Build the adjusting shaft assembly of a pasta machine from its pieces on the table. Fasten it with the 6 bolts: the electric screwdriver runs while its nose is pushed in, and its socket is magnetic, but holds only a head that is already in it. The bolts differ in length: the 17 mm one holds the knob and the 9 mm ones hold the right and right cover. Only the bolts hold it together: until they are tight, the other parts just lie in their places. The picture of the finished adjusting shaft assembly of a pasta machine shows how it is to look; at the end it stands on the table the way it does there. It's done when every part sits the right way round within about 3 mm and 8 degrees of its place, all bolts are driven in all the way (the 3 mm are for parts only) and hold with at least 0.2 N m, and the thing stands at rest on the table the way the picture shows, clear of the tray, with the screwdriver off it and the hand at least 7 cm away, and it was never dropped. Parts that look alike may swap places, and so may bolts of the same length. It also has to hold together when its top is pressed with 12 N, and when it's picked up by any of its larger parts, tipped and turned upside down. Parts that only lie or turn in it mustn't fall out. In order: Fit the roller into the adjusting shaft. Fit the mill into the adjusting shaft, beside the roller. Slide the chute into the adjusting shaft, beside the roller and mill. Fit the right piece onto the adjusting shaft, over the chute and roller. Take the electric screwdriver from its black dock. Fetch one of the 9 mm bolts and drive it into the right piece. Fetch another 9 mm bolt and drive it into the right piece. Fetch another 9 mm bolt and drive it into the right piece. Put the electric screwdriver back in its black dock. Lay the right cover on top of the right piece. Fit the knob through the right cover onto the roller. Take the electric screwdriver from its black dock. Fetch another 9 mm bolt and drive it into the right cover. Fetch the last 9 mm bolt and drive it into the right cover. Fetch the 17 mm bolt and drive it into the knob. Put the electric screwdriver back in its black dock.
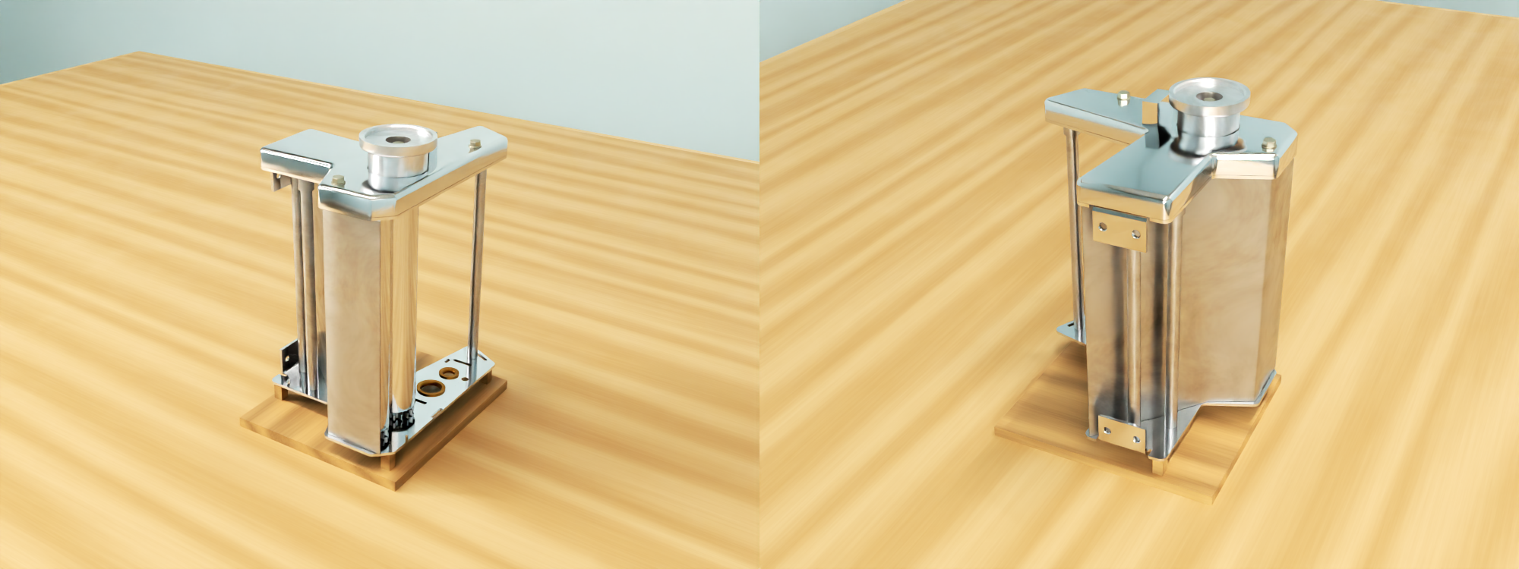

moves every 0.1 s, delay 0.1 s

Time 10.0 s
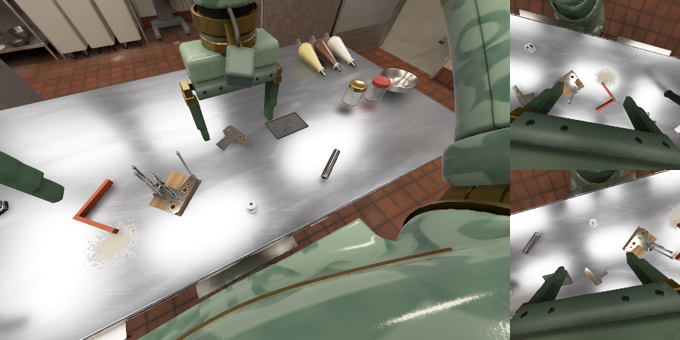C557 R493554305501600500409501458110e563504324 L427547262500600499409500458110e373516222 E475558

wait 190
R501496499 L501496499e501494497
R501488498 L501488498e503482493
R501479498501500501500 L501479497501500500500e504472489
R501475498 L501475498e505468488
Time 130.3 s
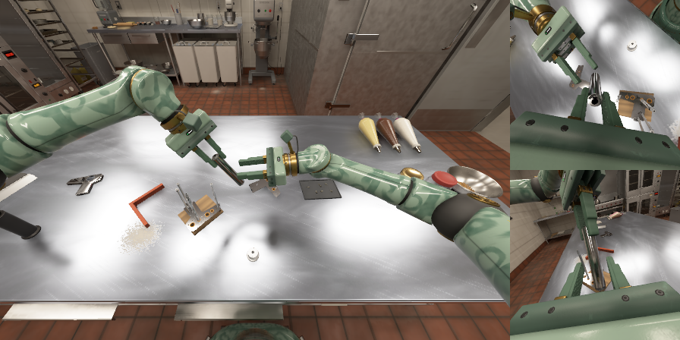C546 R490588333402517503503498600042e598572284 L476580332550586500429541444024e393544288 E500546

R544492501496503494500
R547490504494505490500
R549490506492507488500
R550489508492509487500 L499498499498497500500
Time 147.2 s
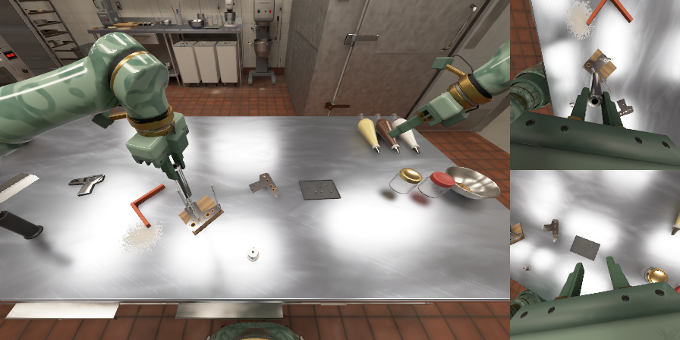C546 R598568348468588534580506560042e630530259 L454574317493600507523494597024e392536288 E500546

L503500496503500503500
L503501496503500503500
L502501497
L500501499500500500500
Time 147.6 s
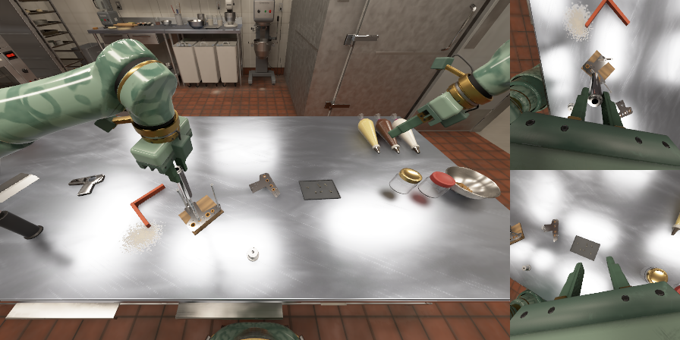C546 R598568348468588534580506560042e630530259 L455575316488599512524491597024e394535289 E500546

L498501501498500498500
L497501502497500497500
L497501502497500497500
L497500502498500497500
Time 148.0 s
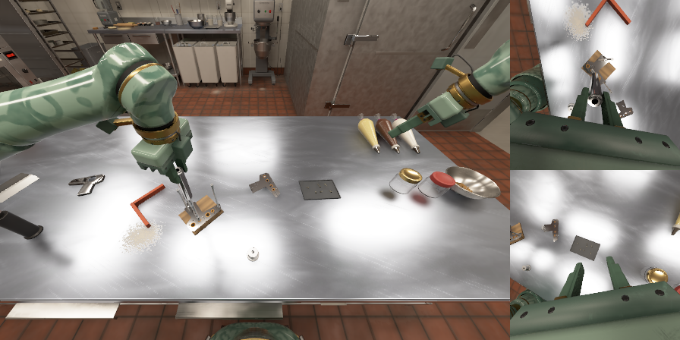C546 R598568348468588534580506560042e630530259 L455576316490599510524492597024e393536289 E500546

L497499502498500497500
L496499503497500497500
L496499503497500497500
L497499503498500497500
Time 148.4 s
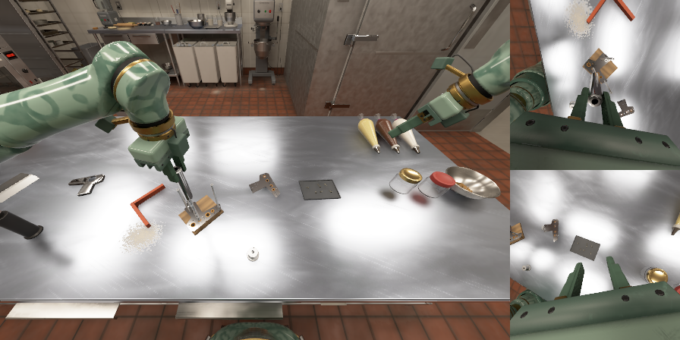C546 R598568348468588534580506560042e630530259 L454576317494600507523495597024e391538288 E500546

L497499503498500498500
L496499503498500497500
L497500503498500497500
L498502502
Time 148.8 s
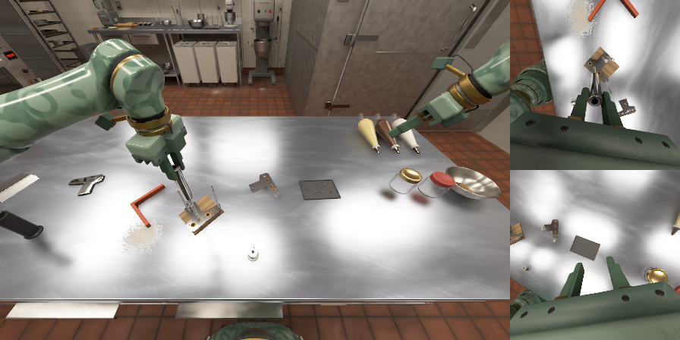C546 R598568348468588534580506560042e630530259 L452577319499600502523499597024e390539286 E500546

L500503500
L501504499
L501504498502500501500
L501504498
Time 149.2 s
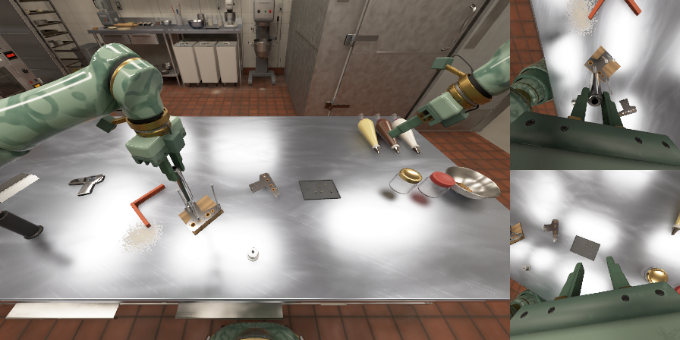C546 R598568348468588534580506560042e630530259 L452578319500600501523499597024e389540286 E500546

L501504499
L500504499
L500504499
L500504499
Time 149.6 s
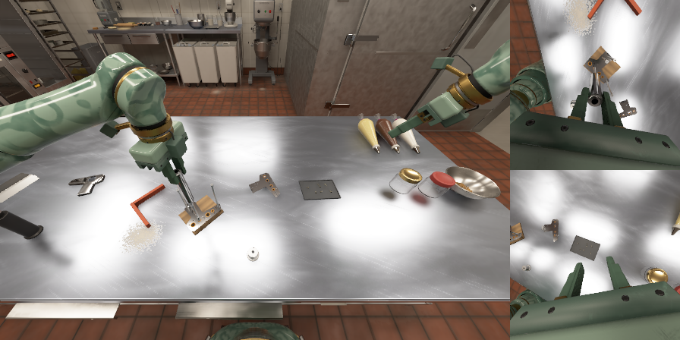C546 R598568348468588534580506560042e630530259 L452581319499600502523498597024e389542286 E500546

L500504499
L500504499
L500504500
L500504500
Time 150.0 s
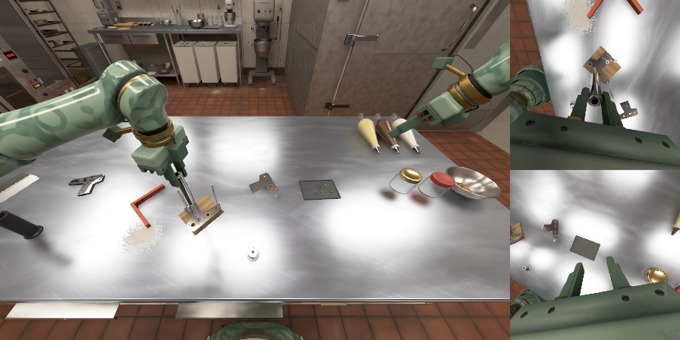C546 R598568348468588534580506560042e630530259 L452583319500600502523498597024e389543286 E500546

L500504499
L500504499
L500504499
L500504499
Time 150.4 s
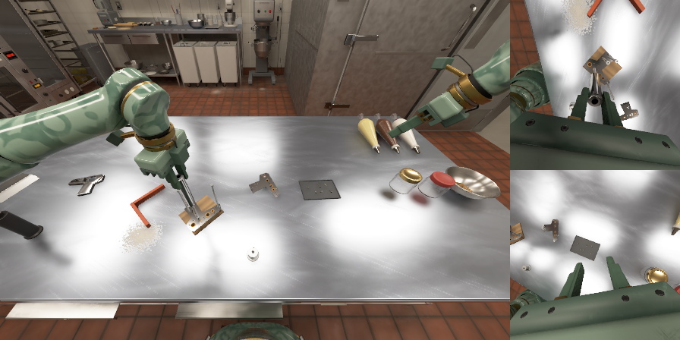C546 R598568348468588534580506560042e630530259 L452586319500600502523498597024e389544285 E500546

L500504499
L500504500
L500504500
L500504499
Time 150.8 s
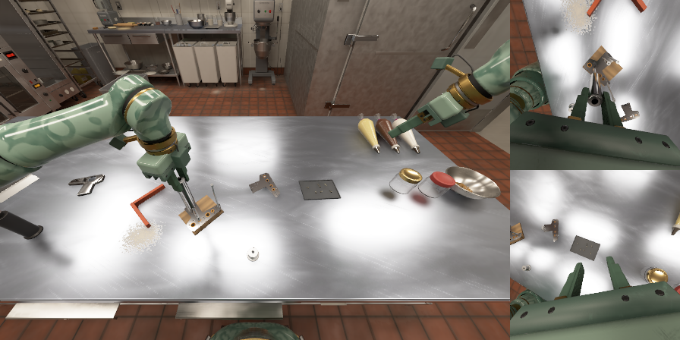C546 R598568348468588534580506560042e630530259 L452588319500600502523498597024e389546285 E500546

L500504499
L500504499
L500504500
L500504500
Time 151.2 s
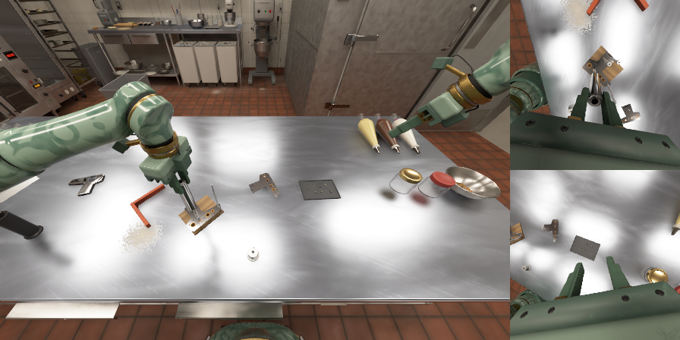C546 R598568348468588534580506560042e630530259 L452590319500600502523498597024e389547285 E500546

L500504500
L500504499
L500504499
L500504500
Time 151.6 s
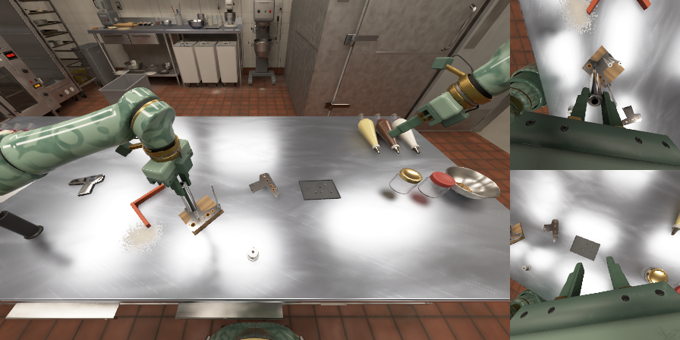C546 R598568348468588534580506560042e630530259 L452593319500600502523498597024e389549285 E500546

L500504500
L500505500
L500505500
L500504500
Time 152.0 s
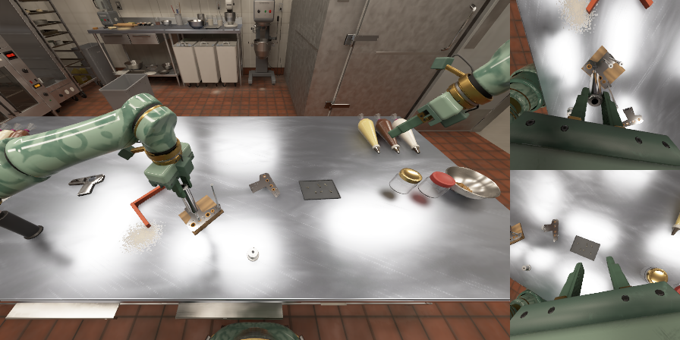C546 R598568348468588534580506560042e630530259 L452596319500600502523499597024e389550284 E500546

L500504500
L500504500
L500504500
L500504500500500500500
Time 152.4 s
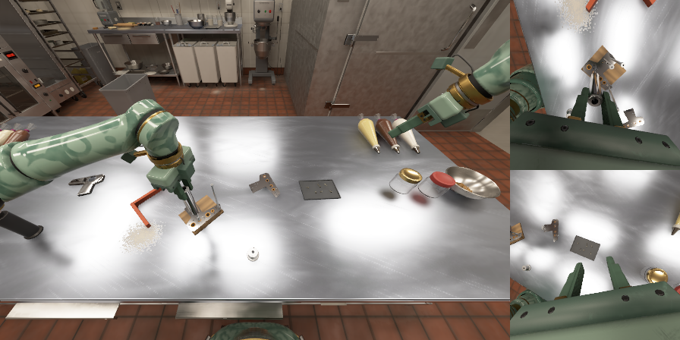C546 R598568348468588534580506560042e630530259 L452598319500600501523499597024e389551284 E500546

L500504500
L500504500
L500503500
hold
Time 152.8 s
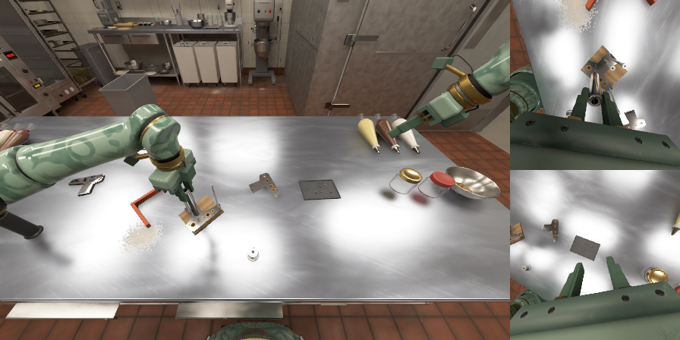C546 R598568348468588534580506560042e630530259 L452601319500600501523499597024e389553284 E500546

hold
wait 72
L500499499
L501501499501500500500
L501502500
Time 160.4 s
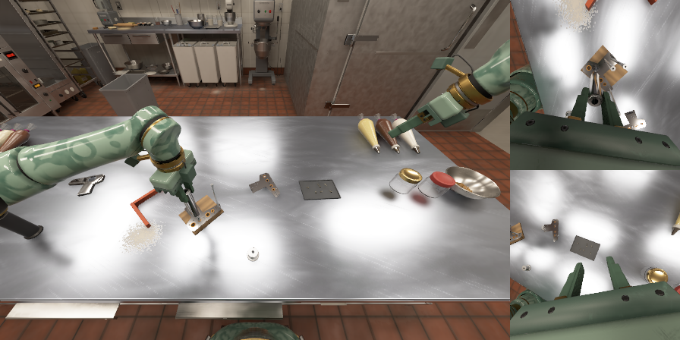C546 R598568348468588534580506560042e630530259 L452601319500600501523499597024e389553284 E500546

L499502501499500499500
L499502501499499498500
L499501499501500499500
L500501499502500500500
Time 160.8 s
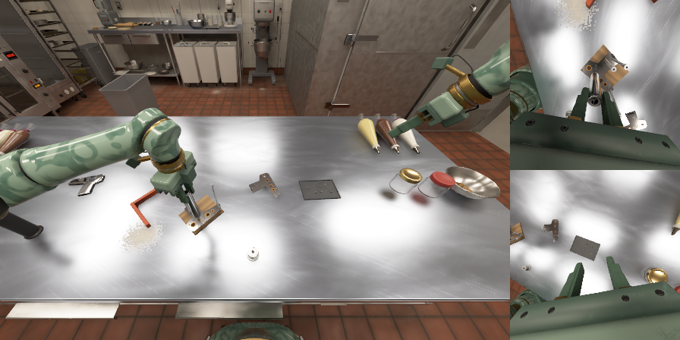C546 R598568348468588534580506560042e630530259 L452603320500600500523500597024e389554284 E500546

L501501501500500501500
L501501501499500501500
L500502500
L500503498501500500500
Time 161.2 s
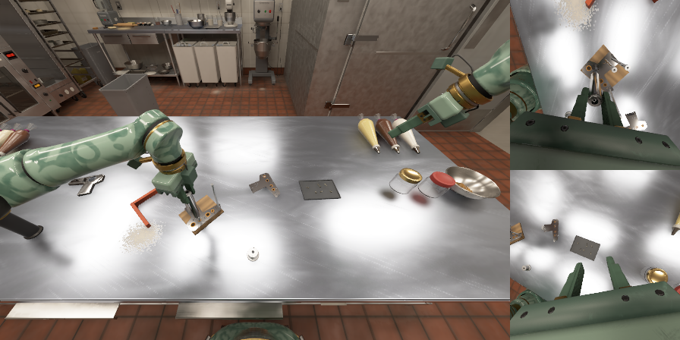C546 R599568348468588534580506560042e630530259 L452603320500600500523500597024e389554284 E500546

L501503498
L501503499
L499502500499500499500
hold
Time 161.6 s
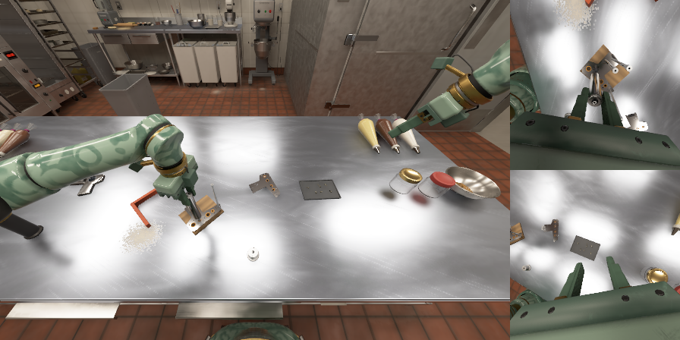C546 R599568348468588534580506560042e630530259 L452605319500600501523499597024e389555283 E500546

L499500499501500500500
L501500498502500501500
L501500500500500501500
L500500502498500500500
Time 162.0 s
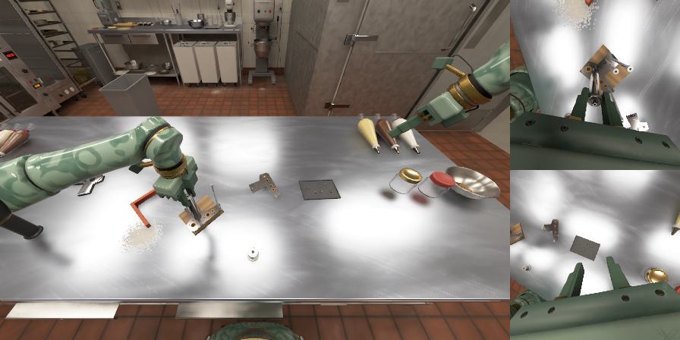C546 R598568348468588534580506560042e630530259 L452606319500600502523498597024e389556283 E500546

L499500500500500498500
L499500498502500499500
L501500499501500501500
L501500501499500502500
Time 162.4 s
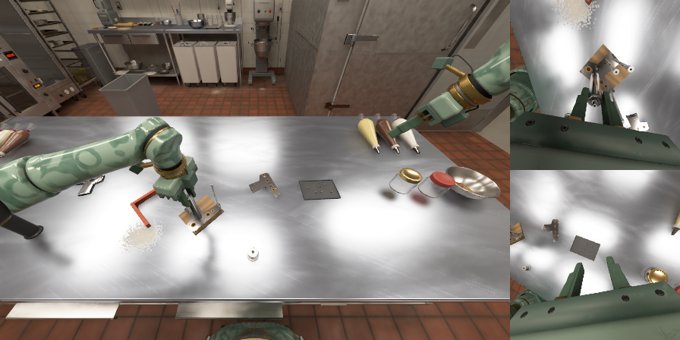C546 R598568348468588534580506560042e630530259 L452607319501600501523498597024e388556283 E500546

L499500501499500500500
L498500500500500498500
L500500499502500500500
L502500498502500502500
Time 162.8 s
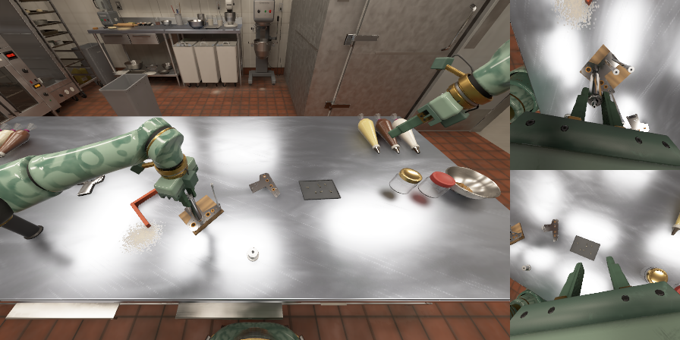C546 R598568348468588534580506560042e630530259 L452607320501600500523499597024e389557283 E500546

L501501499
L500502499
L500504499
L500504498
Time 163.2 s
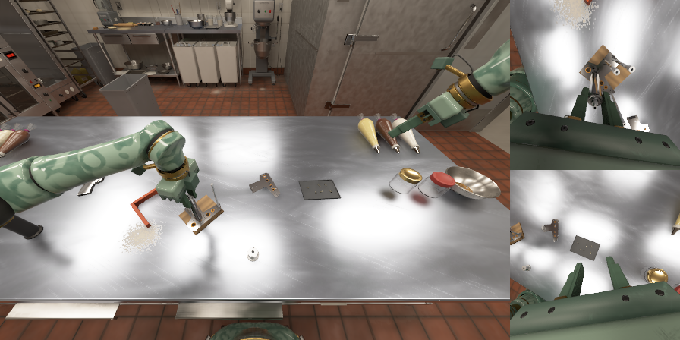C546 R598568348468588534580506560042e630530259 L452608319499600502523498597024e389557283 E500546

L500502499500500499500
L499500499
L500500500499500499500
hold
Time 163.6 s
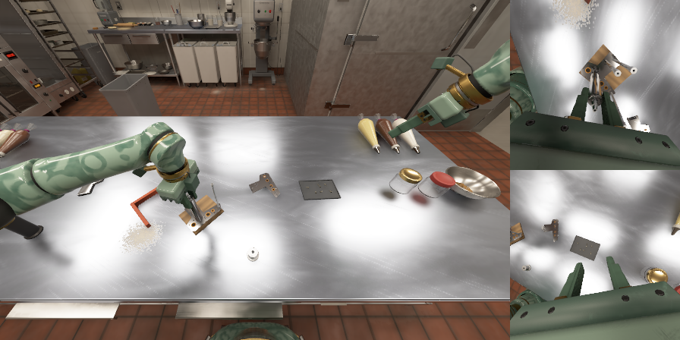C546 R598568348468588534580506560042e630530259 L452610319500600502523498597024e389558283 E500546

L500501499
L499501499501500500500
L499502499
L500499500
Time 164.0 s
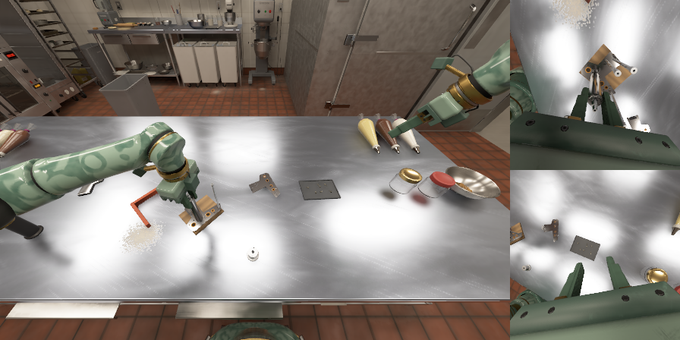C546 R598568348468588534580506560042e630530259 L452610319500600501523499597024e389558283 E500546

hold
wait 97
L500498499
L500498499500499500500
L500497500500498500500
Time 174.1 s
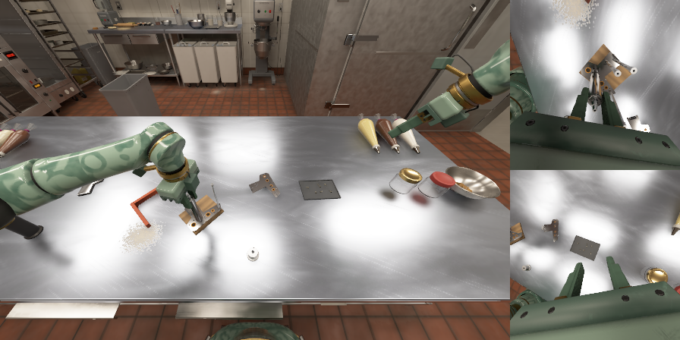C546 R598568348468588534580506560042e630530259 L452609319500600501523499597024e389558283 E500546

L501497500499498500500
L502498500499499501500
L501500500
L499500500501500498500
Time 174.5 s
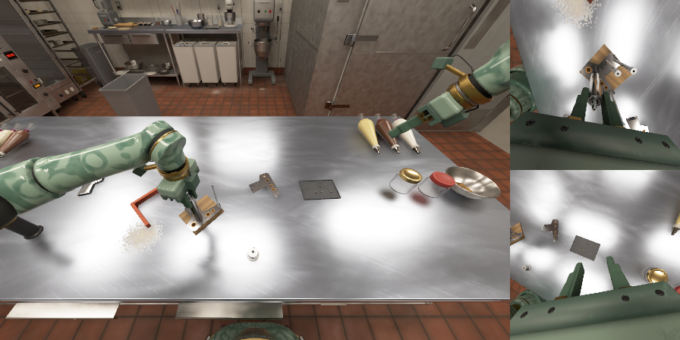C546 R598568348468588534580506560042e630530259 L452609320500600500521500598024e390557283 E500546

L499500499
L501500499501500501500
L502500500
L500499501499500499500
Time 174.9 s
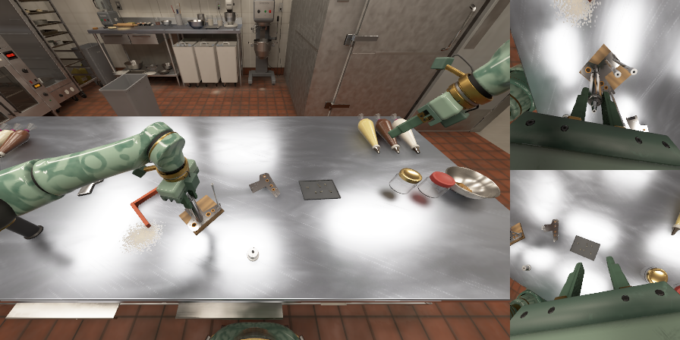C546 R598568348468588534580506560042e630530259 L452610320501600501521499598024e389558283 E500546

L499500501
L500500499501500500500
L500500499502500501500
L500500500
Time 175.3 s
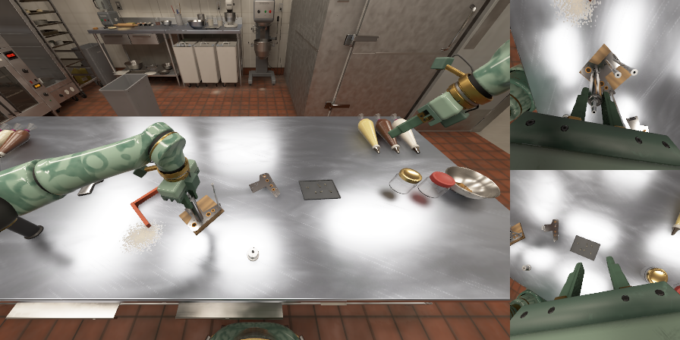C546 R599568348468588534580506560042e630530259 L452610320501600501521499598024e389558283 E500546

L500500500500500500500
hold
L500501500
hold
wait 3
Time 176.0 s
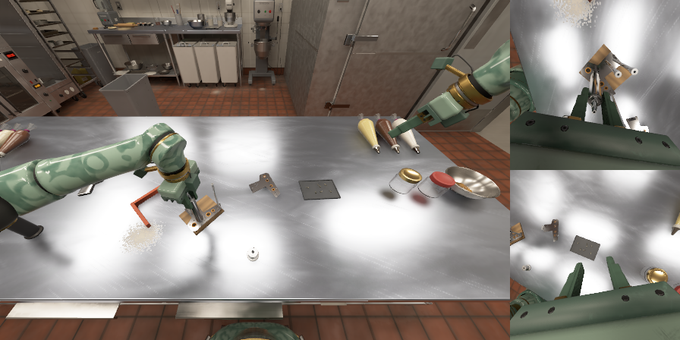C546 R598568348468588534580506560042e630530259 L452610320500600501521499598024e389558283 E500546

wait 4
L500502500500500500514
L500502500500500500508
hold
hold
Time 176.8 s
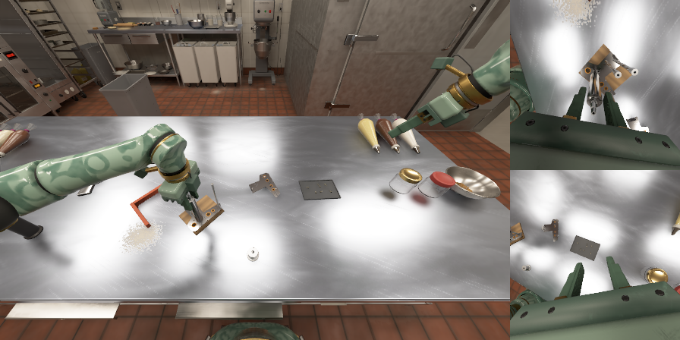C546 R598568348468588534580506560042e630530259 L452611320500600501521499598032e390558283 E500546

L500494499
L499486499
L500477500
L500469499
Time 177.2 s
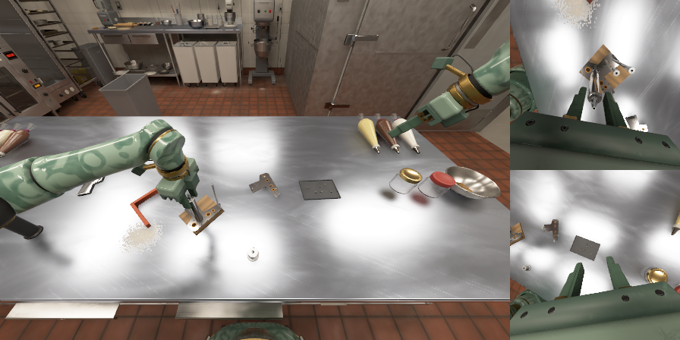C546 R598568348468588534580506560042e630530259 L452607320500600501521499598032e389557283 E500546

L501461500
L500454500
L500450500
L500449500
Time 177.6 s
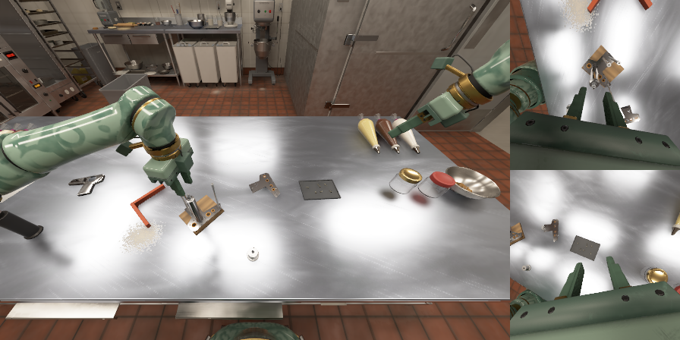C546 R598568348468588534580506560042e630530259 L452590320500600501521499598032e389549285 E500546

L500453500
L500462500
L499475499
L499489499
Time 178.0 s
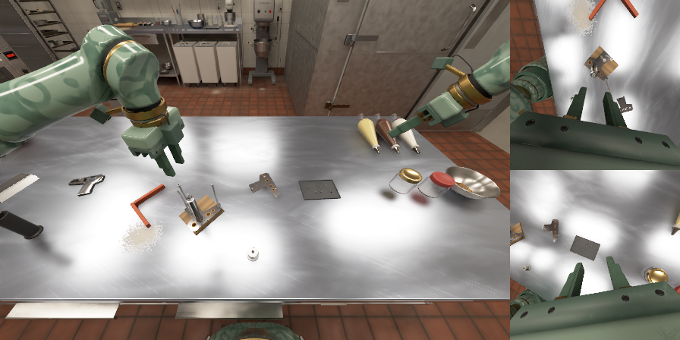C546 R598568348468588534580506560042e630530259 L452573320500600501521499598032e390537287 E500546

hold
L500500500
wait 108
B500501500
B500505500
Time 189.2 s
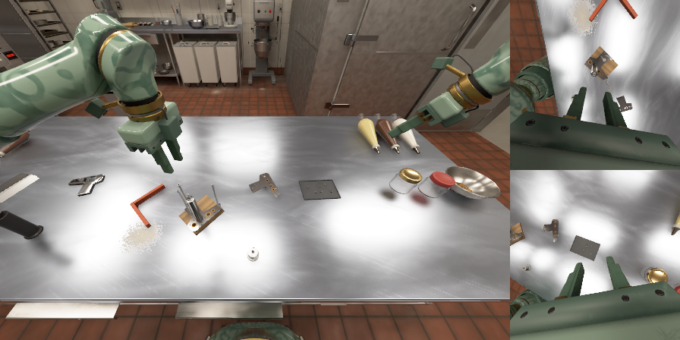C546 R598568348468588534580506560042e630530259 L452571320500600501521499598032e390535287 E500546

B500511500
B500517500
B500523500
B500530500
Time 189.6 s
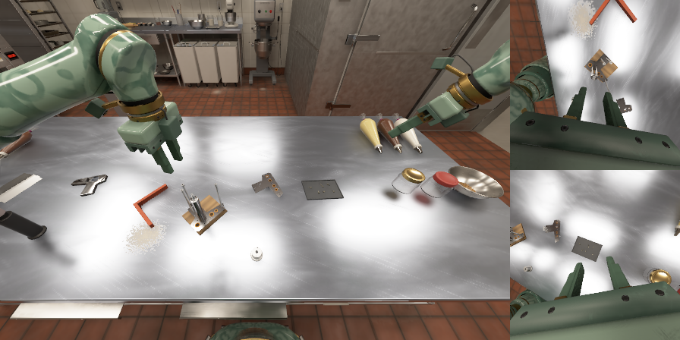C546 R598568348468588534580506560042e630530259 L452571320500600501521499598032e390535287 E500546

B500536499
B500541499
B501547500
B501552500
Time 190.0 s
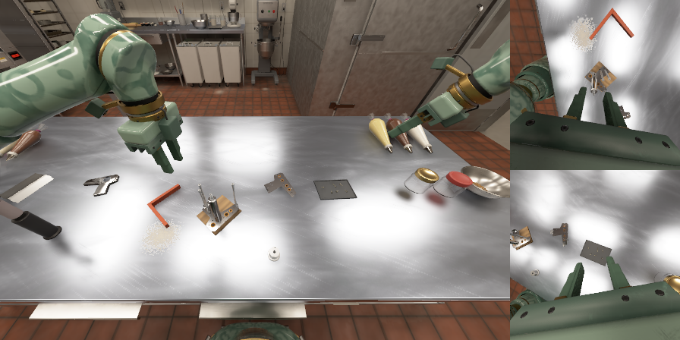C546 R598568348468588534580506560042e627530259 L452571320500600501521499598032e388535287 E500546

B500556499
B500559499
B500562499
B500565500
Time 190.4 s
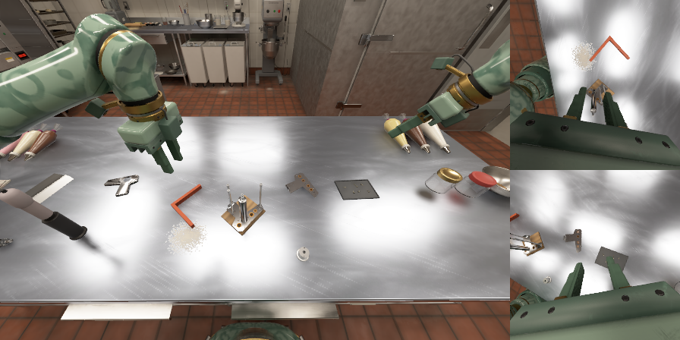C546 R598568348468588534580506560042e630530259 L452571320500600501521499598032e390535287 E500546

B501567500
B501568499
B500569499
B500570499
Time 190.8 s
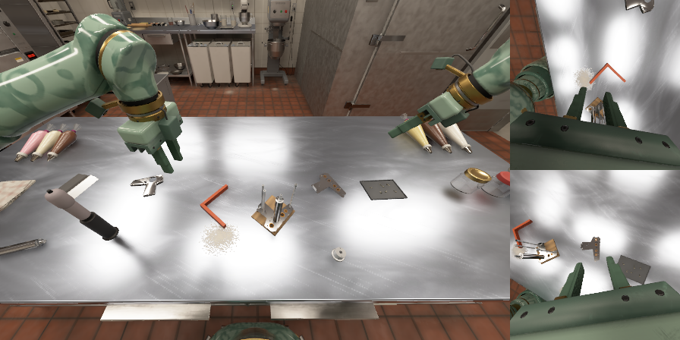C546 R598568348468588534580506560042e630530259 L452571320500600501521499598032e391535287 E500546

B500569499
B501567500
B501566500
B500563499
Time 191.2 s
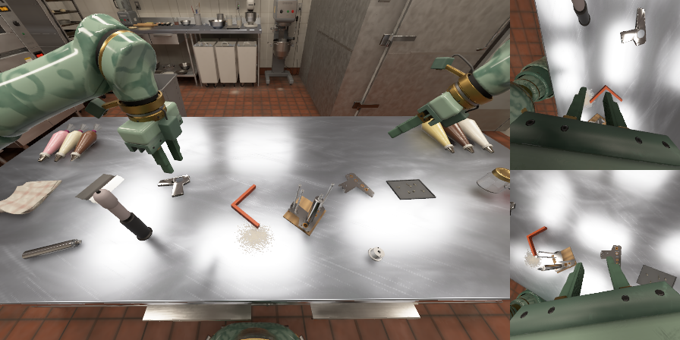C546 R599568348468588534580506560042e630530259 L452571320500600501521499598032e391535287 E500546

B500559499
B500556500
B500552500
B500548499
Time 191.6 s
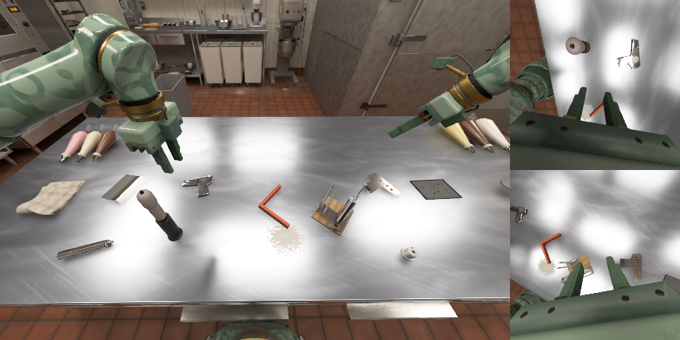C546 R599568348468588534580506560042e630530259 L452571320500600501521499598032e391535287 E500546

B501543499
B501536500
B500530500
B500525500
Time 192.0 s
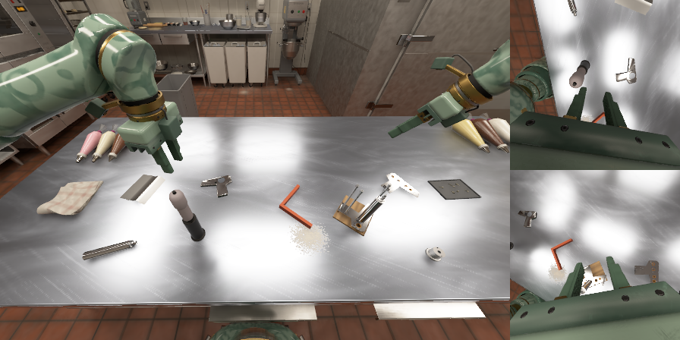C546 R599567348468588534580506560042e631530259 L452571320501600501521499598032e391535287 E500546

B500519500
B500512500
hold
hold
